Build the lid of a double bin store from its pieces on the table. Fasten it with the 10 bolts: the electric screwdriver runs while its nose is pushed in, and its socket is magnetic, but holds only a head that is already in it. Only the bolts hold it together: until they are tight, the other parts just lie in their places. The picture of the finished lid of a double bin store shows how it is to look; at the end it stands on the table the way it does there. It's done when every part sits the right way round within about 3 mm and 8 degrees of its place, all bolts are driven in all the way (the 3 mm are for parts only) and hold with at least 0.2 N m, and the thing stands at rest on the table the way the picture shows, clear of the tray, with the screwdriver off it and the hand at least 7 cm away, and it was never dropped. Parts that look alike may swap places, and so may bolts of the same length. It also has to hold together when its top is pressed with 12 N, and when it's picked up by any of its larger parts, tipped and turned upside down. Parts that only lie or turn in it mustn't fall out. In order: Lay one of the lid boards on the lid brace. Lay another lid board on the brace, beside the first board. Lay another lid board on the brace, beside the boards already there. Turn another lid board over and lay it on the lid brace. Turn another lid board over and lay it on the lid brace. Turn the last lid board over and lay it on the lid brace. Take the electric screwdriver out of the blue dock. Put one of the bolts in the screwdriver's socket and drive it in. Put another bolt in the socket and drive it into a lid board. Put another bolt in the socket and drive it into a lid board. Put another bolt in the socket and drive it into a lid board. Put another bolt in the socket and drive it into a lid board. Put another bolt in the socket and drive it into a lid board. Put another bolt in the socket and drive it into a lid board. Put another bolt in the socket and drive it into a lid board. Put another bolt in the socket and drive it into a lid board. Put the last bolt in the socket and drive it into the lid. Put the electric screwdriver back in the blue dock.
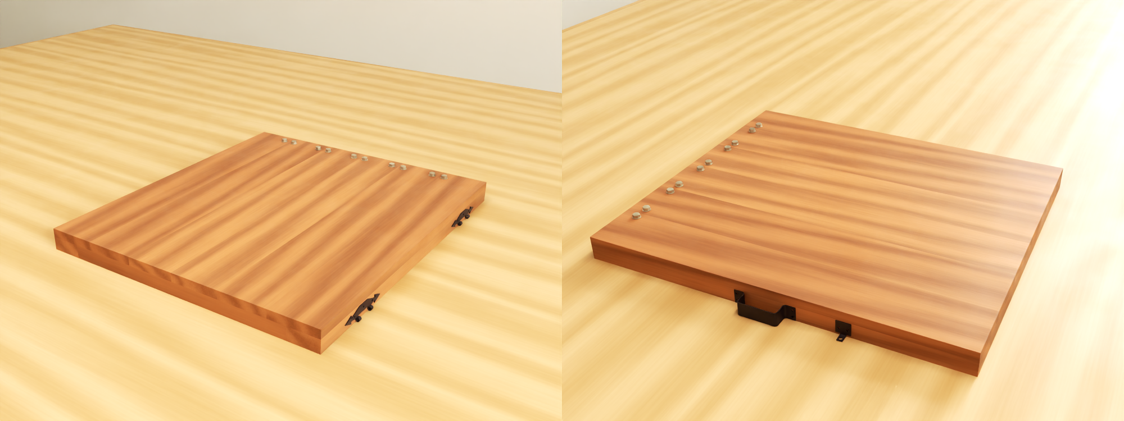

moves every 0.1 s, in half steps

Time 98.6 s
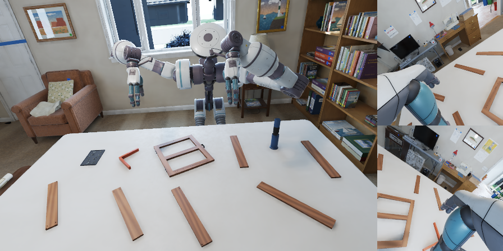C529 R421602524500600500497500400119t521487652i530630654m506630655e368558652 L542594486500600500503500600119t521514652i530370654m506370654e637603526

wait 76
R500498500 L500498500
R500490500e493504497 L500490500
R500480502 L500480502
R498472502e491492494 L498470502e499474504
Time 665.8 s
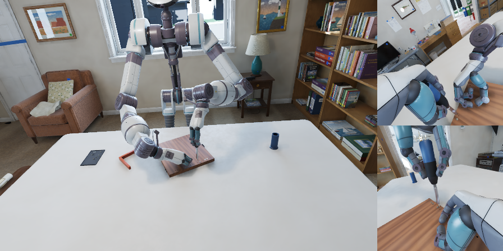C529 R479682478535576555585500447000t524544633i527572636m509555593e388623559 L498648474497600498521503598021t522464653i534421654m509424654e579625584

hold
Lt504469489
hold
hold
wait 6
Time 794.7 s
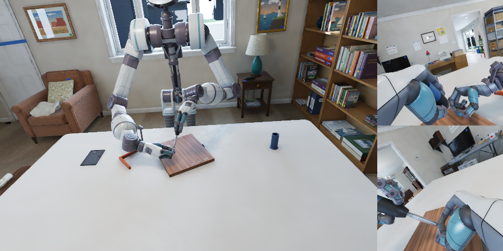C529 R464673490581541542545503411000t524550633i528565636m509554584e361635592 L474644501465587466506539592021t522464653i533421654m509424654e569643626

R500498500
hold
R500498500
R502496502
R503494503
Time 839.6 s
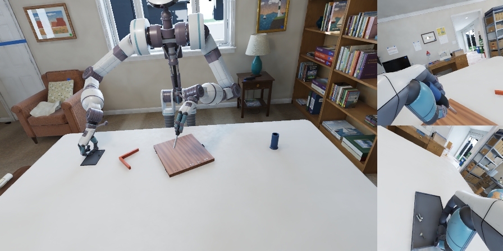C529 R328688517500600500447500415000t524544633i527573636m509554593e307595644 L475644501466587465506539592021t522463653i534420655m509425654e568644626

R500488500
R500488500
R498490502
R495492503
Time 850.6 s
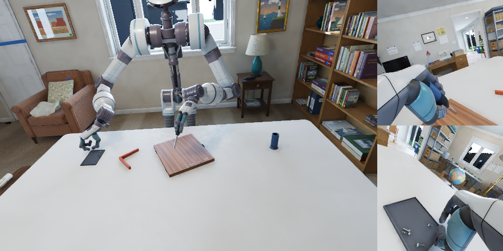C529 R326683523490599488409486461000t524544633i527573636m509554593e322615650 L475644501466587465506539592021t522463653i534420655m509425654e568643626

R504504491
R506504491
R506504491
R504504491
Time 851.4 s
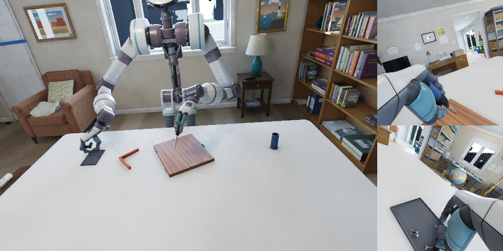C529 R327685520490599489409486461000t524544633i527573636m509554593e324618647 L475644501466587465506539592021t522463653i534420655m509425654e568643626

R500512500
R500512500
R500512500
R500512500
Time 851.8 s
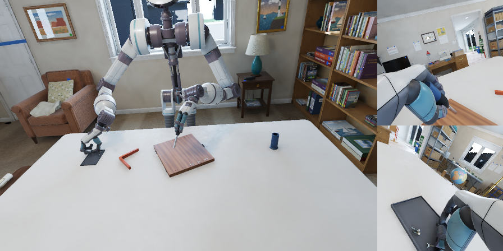C529 R327688520490599489409486461000t524545633i527573636m509554593e325619646 L475644501466587465506539592021t522463653i534420655m509425654e568643626

R500508500
R500498502t500499501
R500498502
hold
hold
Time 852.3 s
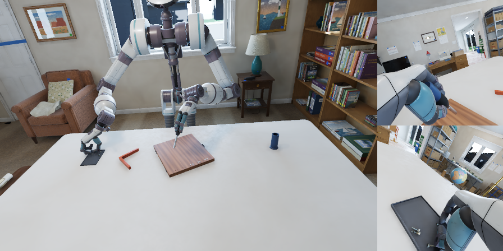C529 R327688520490599489409486461000t524544633i527573636m509554593e326619647 L475644501466587465506539592021t522463653i534420655m509425654e568643626

hold
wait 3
R500496500
R500490502t500501500i500499500
R497484505
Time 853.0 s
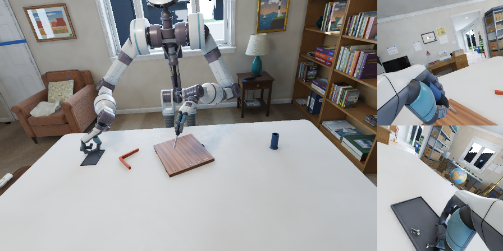C529 R328686520490599489409486461000t524545633i527572636m509554593e325619647 L475644501466587465506539592021t522463653i534420655m509425654e568643626

R496482511
R492484518
R487488525
R488492523
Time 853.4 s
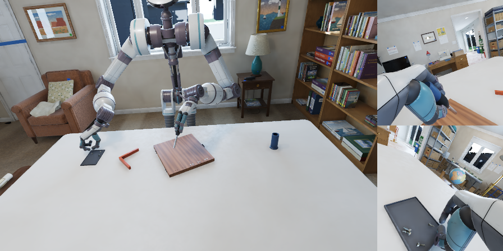C529 R325683524490599489409486461000t524545633i527572636m509554593e323616650 L475644501465587465506539592021t522463653i534420655m509425654e568643626

R493494516
R497496507
hold
hold
hold
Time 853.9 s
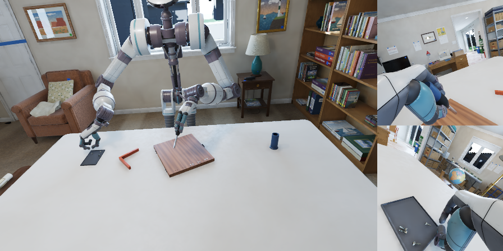C529 R325683526490599489409486461000t524545633i527572636m509554593e322614652 L475644501465587465506539592021t522463653i534420655m509425654e568643626

R500500502
hold
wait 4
Lm499506498
hold
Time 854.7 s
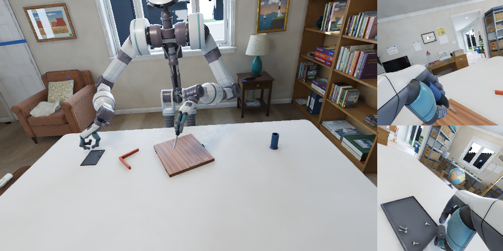C529 R325683526490599489409486461000t524545633i527572636m509554593e322614652 L475644501466587465506539592021t522463653i534420655m509425654e568643626

hold
Li497523491
hold
hold
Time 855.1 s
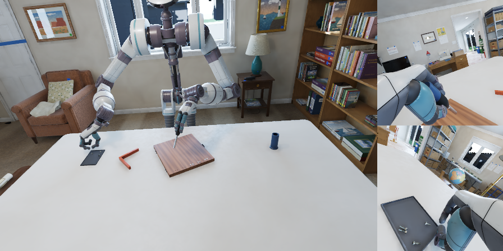C529 R325683526490599489409486461000t524545633i527572636m509554593e322614652 L475644501466587465506539592020t522463653i534420654m508425654e568643626

Lt505470489
hold
hold
hold
hold
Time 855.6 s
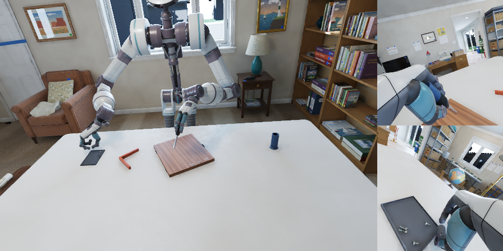C529 R325683526490599489409486461000t524545633i527572636m509554593e322614652 L475644501466587465506539592020t521463653i534420654m508425654e568643626

hold
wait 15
Re518518508
Re538538516 Lt506470489
Re549546520
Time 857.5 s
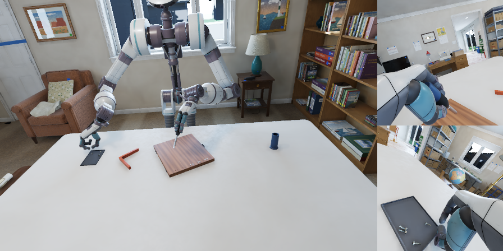C529 R325683526490599489409487460000t524545633i527572636m509554593e326618654 L475644501465587465506539592020t521463653i534420654m508425654e568643626

R500500500e553546517
Re554546515
Re556544513
Re558544512
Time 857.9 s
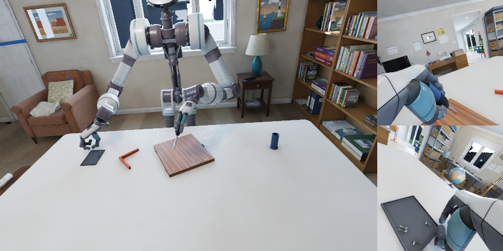C529 R325683526490599489409487460000t524545633i527572636m509554593e337628657 L475644501465587465506539592020t521463653i534420654m508425654e568643627

Re559542508
Re563542507
Re564540503
Re564538501
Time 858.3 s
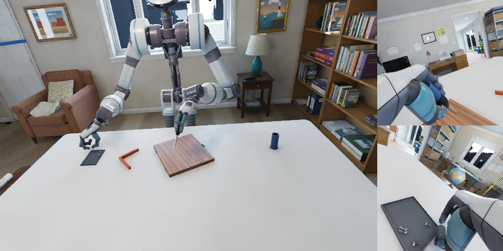C529 R325683526490599489409487460000t524545633i527572636m509554593e350637658 L475644501465587465506539592020t521463653i534420654m508425654e568643626

R500500502t500499500i500501500e557532500
R500492502
R498480500498498500500 Lm501505498
R497466503500492500500
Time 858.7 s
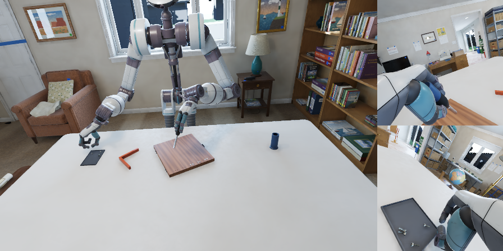C529 R325680526490599489410487459000t524544633i527573636m509554593e357640659 L475644501465587465506539592020t521463653i534420654m508425654e568644626

R495448505502486500500
R491426506502480500500
R487412507502476498500
R484404510502472498500e427446524
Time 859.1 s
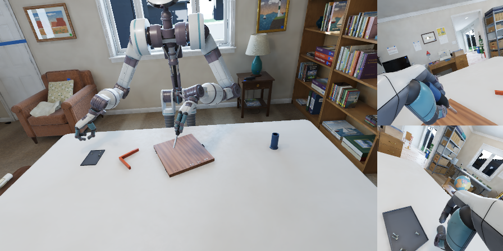C529 R323663527493599488417487445000t524544633i527573636m509554593e348634662 L475644501465587465506539592021t521463653i534420654m509425654e568644626

R480400512502470498500
R473400516503468497500
R467402519503468497500
R463404520503468497500e433424531
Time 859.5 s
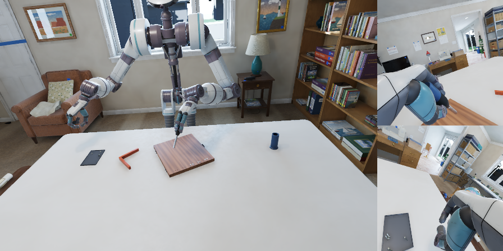C529 R317642531496599489432489427000t524544633i527573636m509554593e332620668 L475644501465587465506539592021t521463653i534420654m509425654e568643626

R458408523502470498500 Li496523491
R450410525502470498500
R447418528504468499500 Lt506470489
R444418524504468499500
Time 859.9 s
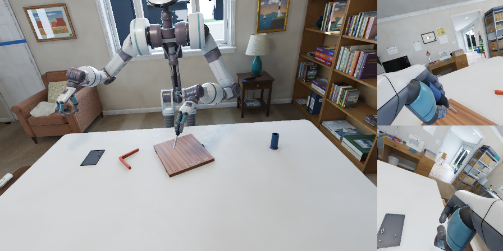C529 R306623536498600491452491413000t524544633i527573636m509554593e321605674 L475644501465587465506539592021t522463653i534420654m509425654e568643627

R447428519504468499500
R457450507502468500500
R472472496502468500500
R493498479504470499500
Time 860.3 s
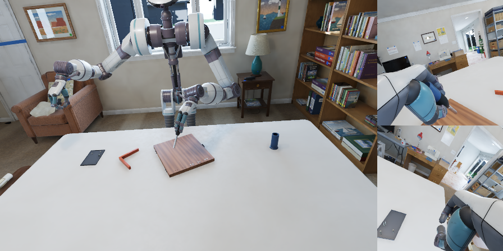C529 R299613537500600492474493404000t524544633i527573636m509554593e315596675 L475644501465587465506539592021t522463653i534420654m509425654e568643627

R513522465504470499500
R532550457502470500500
R543566452502470500500
R549576451502468500500e480486463
